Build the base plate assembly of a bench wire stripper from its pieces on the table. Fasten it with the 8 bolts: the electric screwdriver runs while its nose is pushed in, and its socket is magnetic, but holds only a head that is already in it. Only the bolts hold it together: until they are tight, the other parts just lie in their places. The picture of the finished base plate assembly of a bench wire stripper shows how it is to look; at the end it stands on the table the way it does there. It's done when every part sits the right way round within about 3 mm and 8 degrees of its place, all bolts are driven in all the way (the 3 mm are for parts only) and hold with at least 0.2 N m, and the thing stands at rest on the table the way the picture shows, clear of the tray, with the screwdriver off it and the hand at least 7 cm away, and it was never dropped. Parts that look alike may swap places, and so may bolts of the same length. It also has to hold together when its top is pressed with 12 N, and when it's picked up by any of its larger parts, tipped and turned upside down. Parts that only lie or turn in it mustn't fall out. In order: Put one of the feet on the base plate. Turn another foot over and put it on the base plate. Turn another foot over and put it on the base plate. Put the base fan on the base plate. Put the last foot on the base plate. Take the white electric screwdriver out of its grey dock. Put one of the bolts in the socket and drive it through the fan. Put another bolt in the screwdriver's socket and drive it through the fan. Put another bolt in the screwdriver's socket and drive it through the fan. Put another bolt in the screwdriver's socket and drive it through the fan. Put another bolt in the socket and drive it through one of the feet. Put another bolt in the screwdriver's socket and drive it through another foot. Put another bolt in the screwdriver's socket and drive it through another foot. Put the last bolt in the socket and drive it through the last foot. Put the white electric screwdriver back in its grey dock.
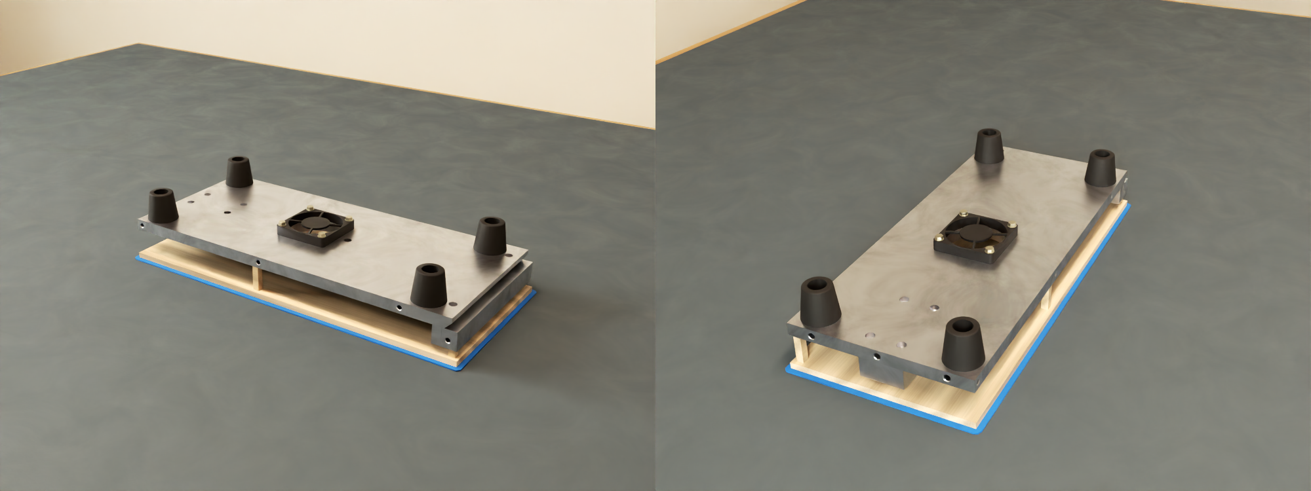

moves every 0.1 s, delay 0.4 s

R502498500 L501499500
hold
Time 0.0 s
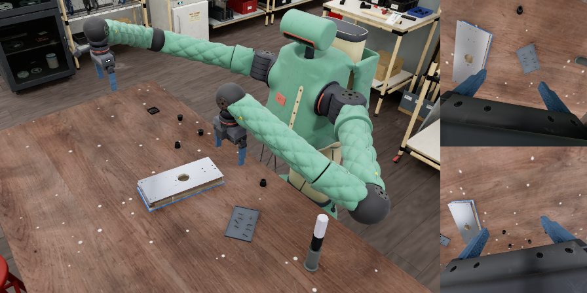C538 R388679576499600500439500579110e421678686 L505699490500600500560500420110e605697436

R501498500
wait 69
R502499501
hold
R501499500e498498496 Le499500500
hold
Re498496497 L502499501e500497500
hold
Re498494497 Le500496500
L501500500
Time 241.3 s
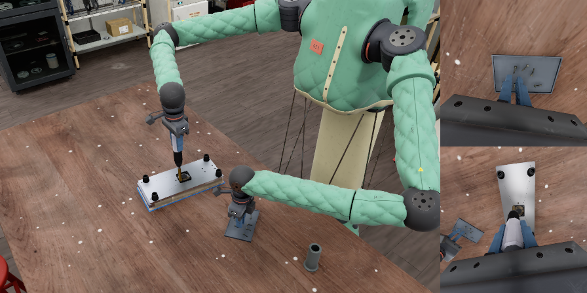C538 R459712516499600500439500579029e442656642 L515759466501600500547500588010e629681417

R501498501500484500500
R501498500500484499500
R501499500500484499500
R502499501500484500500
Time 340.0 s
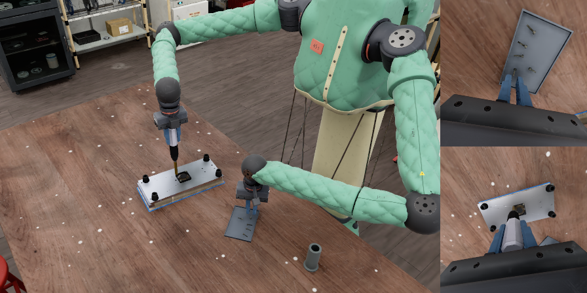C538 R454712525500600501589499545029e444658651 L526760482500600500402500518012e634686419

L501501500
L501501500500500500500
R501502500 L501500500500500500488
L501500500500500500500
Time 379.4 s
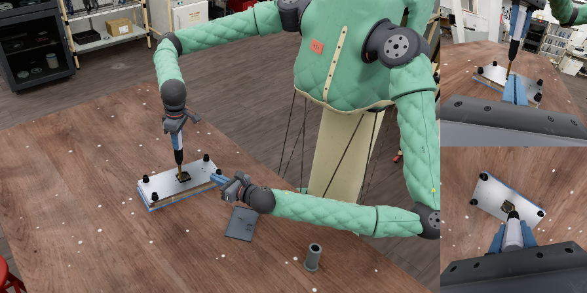C538 R459709517501600499472499404029e445667642 L490726494424513564565501576002e657718439

R501503501
R501503500
R501504500
hold
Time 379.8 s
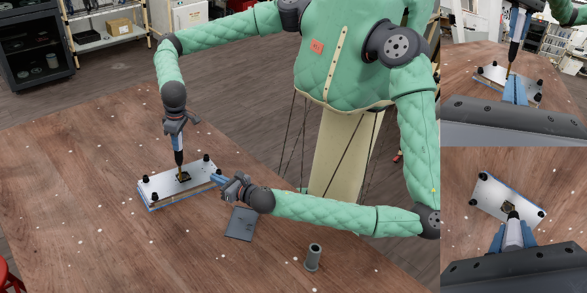C538 R459711517501600499472499404029e445667642 L490726494424513564565501576002e657718439

hold
R500502501
hold
R501502502
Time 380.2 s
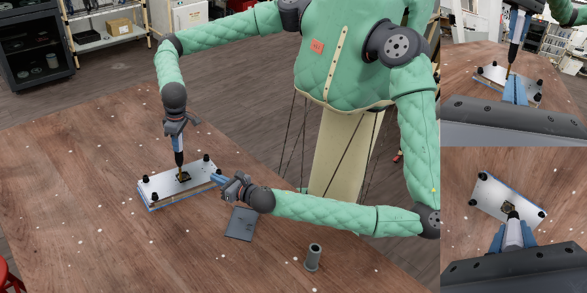C538 R459712517501600499472500404029e446668642 L490726494424513564565501576002e657718439

R501503500
hold
hold
hold
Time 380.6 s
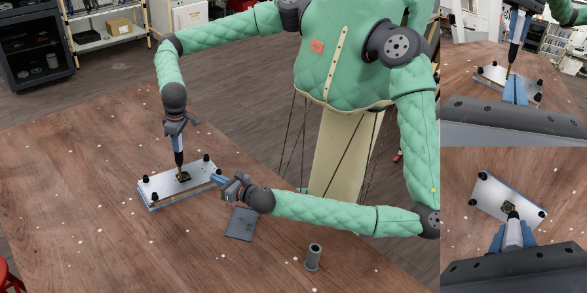C538 R459712517501600500472500404029e446668642 L490726494424513564565501576002e657718439

hold
hold
R501502502
R501503501
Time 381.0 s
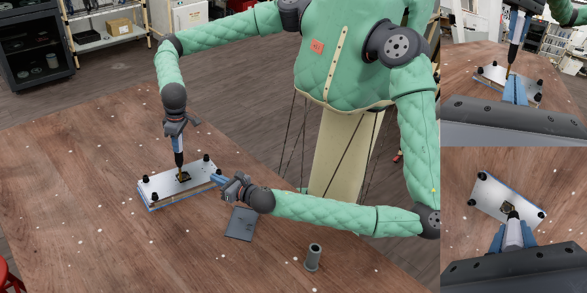C538 R459713517500600499473499404029e446668642 L490726494424513564565501576002e657718439

hold
hold
hold
hold
Re508526495
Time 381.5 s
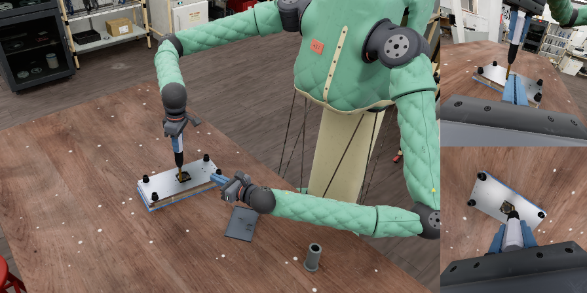C538 R459713517500600498472498404029e446668642 L490726494424513564565501576002e657718439

hold
hold
R500502502
hold
hold
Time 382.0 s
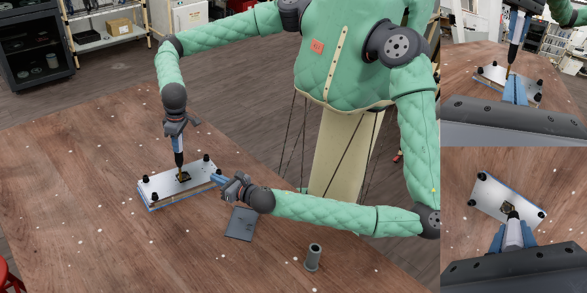C538 R459713517500600499472499404029e447672642 L490726494424513564565501576002e657718439

R501503501
hold
hold
hold
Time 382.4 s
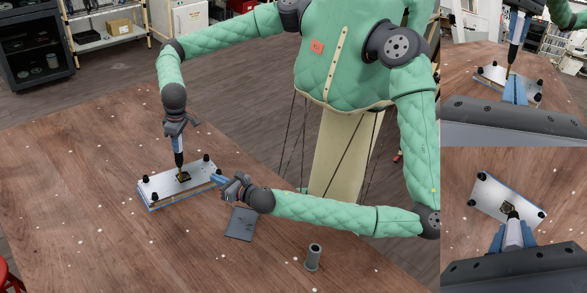C538 R459713517501600498472498404029e447674642 L490726494424513564565501576002e657718439

hold
hold
hold
hold
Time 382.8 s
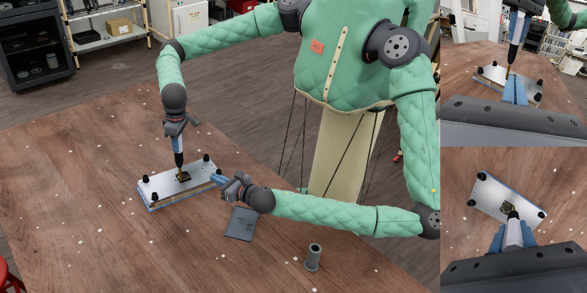C538 R459713517500600498472499404029e448674642 L490726494424513564565501576002e657718439

hold
hold
hold
hold
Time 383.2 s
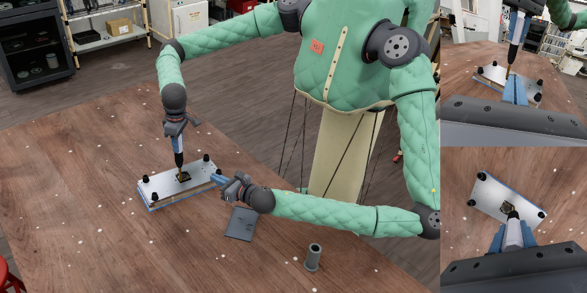C538 R459713517500600498472499404029e448674642 L490726494424513564565501576002e657718439

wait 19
R501502502
R501501502
R501499502501500499500
R501496502
R502491502
R502484502
R505472498
R511465492e495486481
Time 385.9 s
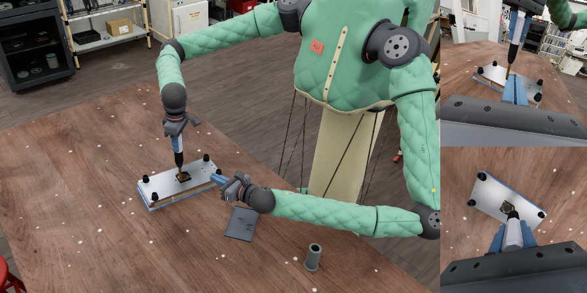C538 R459713517501600498472498404029e447674642 L490726494424513564565501576002e657718439

R519461487e492472477
R525459484e489460474
R528457482e490459470
R528459482e493461470
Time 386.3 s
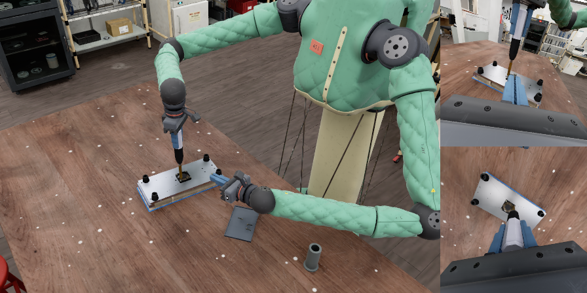C538 R459707517501600499472500404029e447672640 L490726494424513564565501576002e657718439

R526460482500496500500e496462470
R525464482500488500500
R524474485500477500500
R520485488500465500500
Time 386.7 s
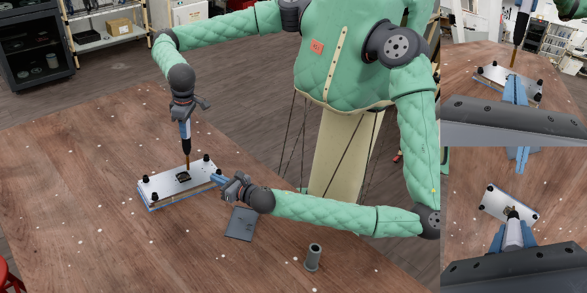C538 R469691510501600500472500404029e443657631 L490726494424513564565501576002e657718439

R516493491499455500500
R513499493499449500500
R512501494500445500500e501498488
R512500495500445500500
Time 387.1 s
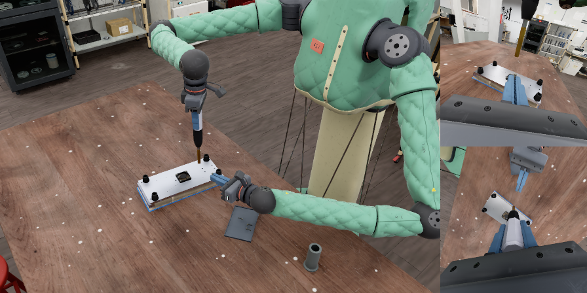C538 R480677502501600500490500401029e442645620 L490726494424513564565501576002e657718440

R511499495500447500500
R510498494500453500500
R508499496500464500500
R507499498500474499500
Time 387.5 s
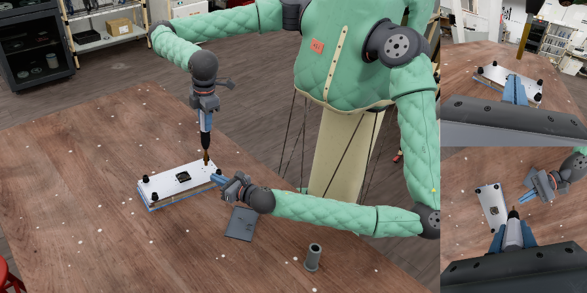C538 R485676498501600501559500419029e442643614 L490726494424513564565501576002e657718439

R504499500499486499500
hold
R500498501500499500500
R500497501
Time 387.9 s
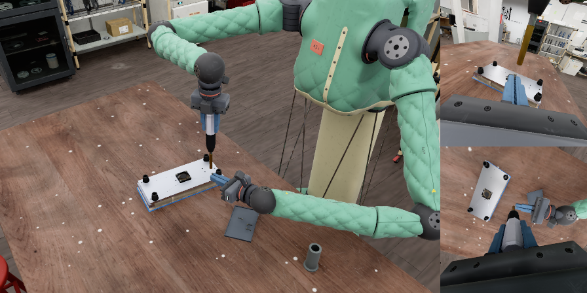C538 R490677495500600501597500475029e443642610 L490726494424513564565501576002e657718439

hold
hold
hold
hold
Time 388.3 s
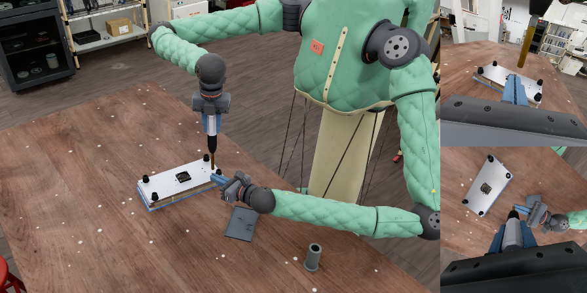C538 R491677495501600501599499487029e443643610 L490726494424513564565501576002e657718439

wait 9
R500499501
R500501501
R500503500
R500505499
R500506499
R500505500 L500498501
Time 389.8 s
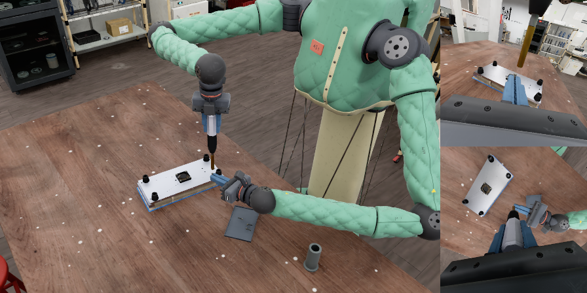C538 R491677494501600501599499487029e443643609 L490726494424513564565501576002e657718439

R500502501
R500500502
R500499502500505501500
R499499501500515501500
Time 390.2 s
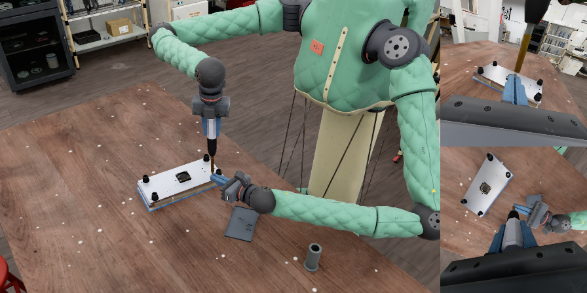C538 R490680493501600501599499487029e443644609 L490726494424513564565501576002e657718439

R500499500500522500500
R501499500500524500500
R503499501499525500500
R503499503499525500500
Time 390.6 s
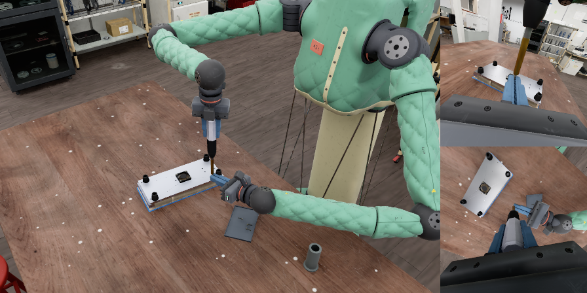C538 R490681493501600501599500485029e443645609 L490726494424513564565501576002e657718439

R501499504500524500500
R499499504500525500500
R499498503500525500500
R498498502501524500500
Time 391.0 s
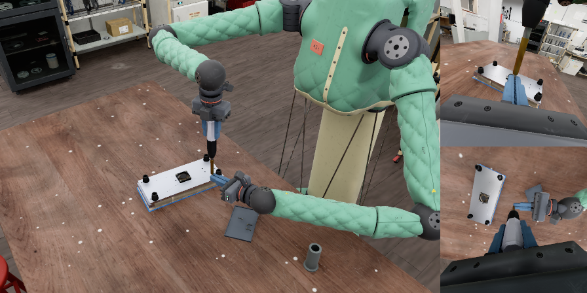C538 R490682493501600501588500452029e443646608 L490726494424513564565501576002e657718439

R499498500501524500500e501501495
R500499500501524500500
R501499500501525501500
R501499502500525501500
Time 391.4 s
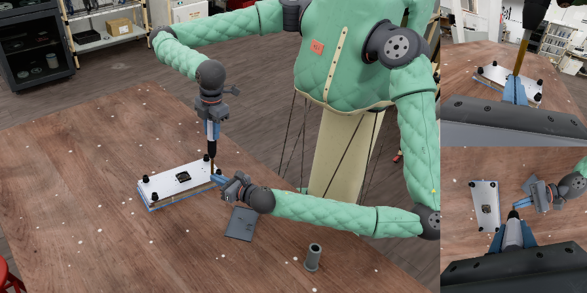C538 R490682494501600499564499423029e444647609 L490726494424513564565501576001e657718439

R501499503500516500500
R501499503500499500500
R501499502500490500500
hold
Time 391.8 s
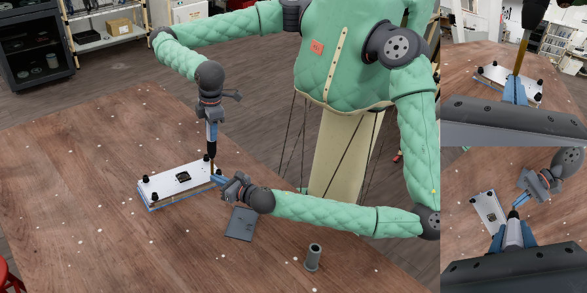C538 R490682493501600500533500406029e444648608 L490726494424513564565501576001e657718439

R500499502
hold
hold
L500498502500500500514
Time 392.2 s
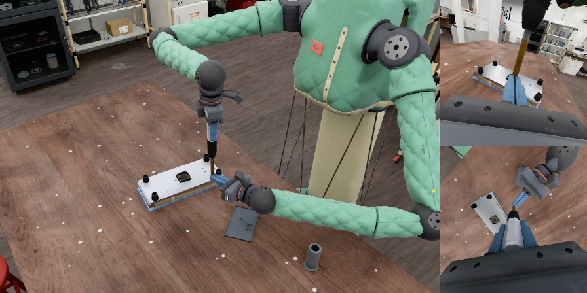C538 R490682494501600500526499404029e444648609 L490726494424513564565501576001e657718439

L501498501500500500511
L501498501
hold
hold
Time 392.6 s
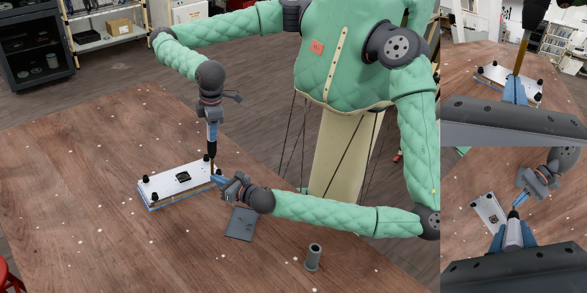C538 R490682494501600499528499404029e444648609 L490726494424513564565501576001e657718439

hold
hold
hold
hold
hold
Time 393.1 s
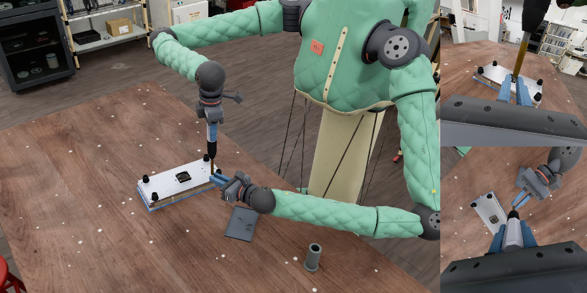C538 R490683494501600500528500404029e444648609 L490726494424513564565501576012e657718439

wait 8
R501497501 L502498499
R500495501 L505498496
R496494501 L510498493497501501500
R490495502500501500500 L513500491492501502500
R480499502500502500500 L513503492484503504500
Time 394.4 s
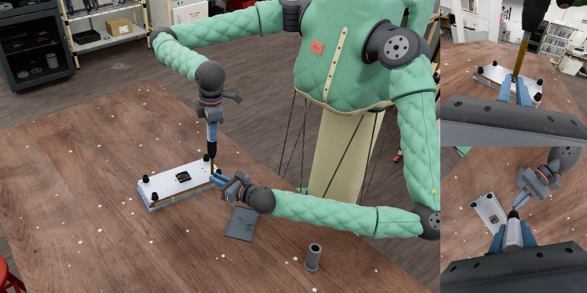C538 R490682494501600500528500404029e444648609 L490726494424513564565501576012e657718439

R470504502500504500500 L512506495476505505503e500477483
R459509502500505500500 L509510496467508506500
R454512502500505500500 L506513497463511507500
R452512504500505500500 L506514498462514507500
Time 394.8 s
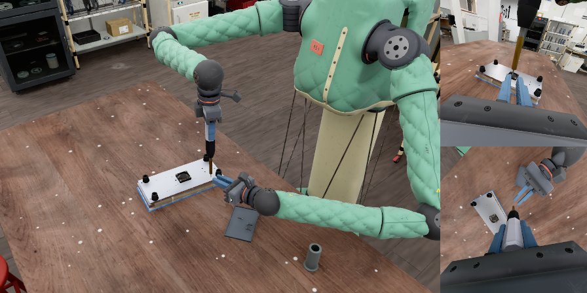C538 R488682494501600500527500404029e444648609 L494726490425515564565506575012e661716437

R453510505499506500500 L508513498462516507500
R453512504499506500500 L509512497462519506500
R453514503500506501500 L508512497463521505500
R457514501500505501500 L507512496466523503500
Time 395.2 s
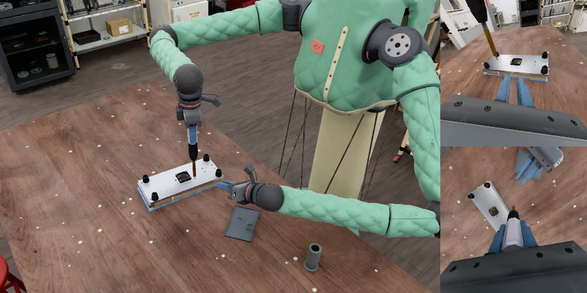C538 R472686494502600500521500402029e443649615 L498731488429536561571542557015e660705429

R461513501500504500500 L508513496466526502500
R471513502500503500500 L509513495468528501500
R481513502 L509512496469529500500
R492511502499501501500 L509511496471531498500
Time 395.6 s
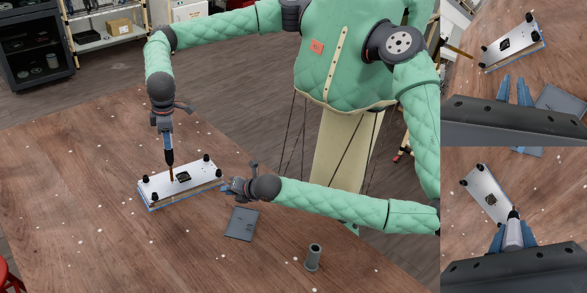C538 R451692495502600500513500401029e442650620 L501737486440561551573568505015e656696423

R499508501 L509511496473532496500
R501504501 L509511495475533495500
R501501501 L509510496477534494500
R500499501 L509509495479535492500
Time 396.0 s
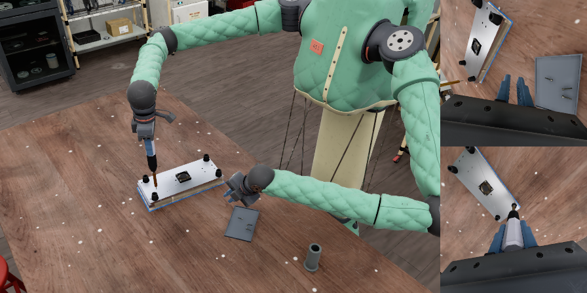C538 R438699495502600500508500400029e442652621 L504744484456582537561558446015e647689419

L508509495481535490500
L509511495484533490500
L508512496488527491500
L506513497492519493500
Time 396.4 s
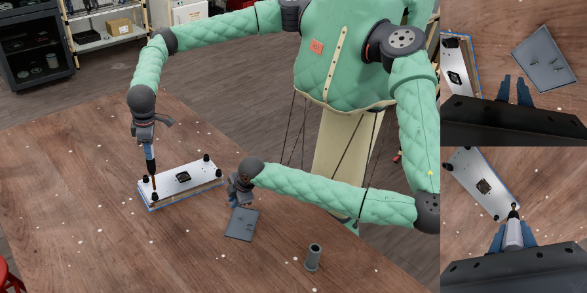C538 R437702495501600499507499400029e443654622 L508749481476595521526527407015e635682417

L503512499495511495500
L503510500
L502506501
L501502501500500500500
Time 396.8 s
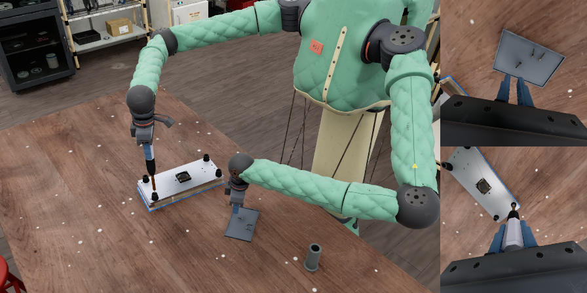C538 R437703495501600499508499400029e443654622 L511754479496600504481503402015e623676416

hold
hold
hold
hold
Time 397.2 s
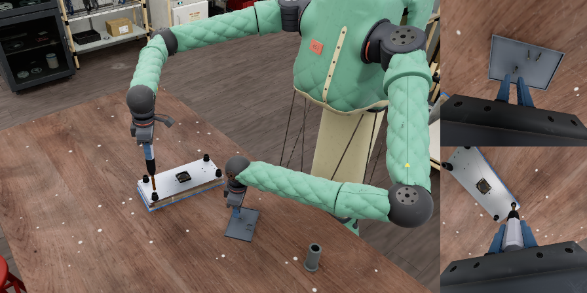C538 R437703495501600499508499400029e443654622 L512759479500600500471500404015e620677417

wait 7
R501498501
R501499501
R500501501
R499503501
R499505501
R499507501
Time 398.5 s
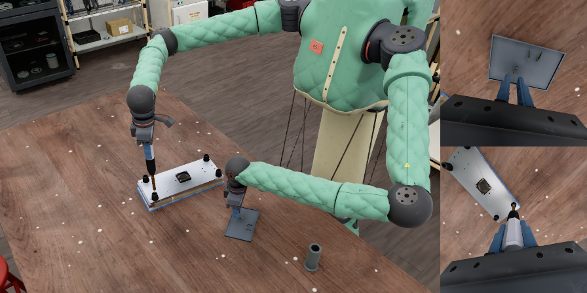C538 R437703495501600499508499400029e443654622 L512759479500600500471500404015e619677417

R500507501
R501506501
R502503501
hold
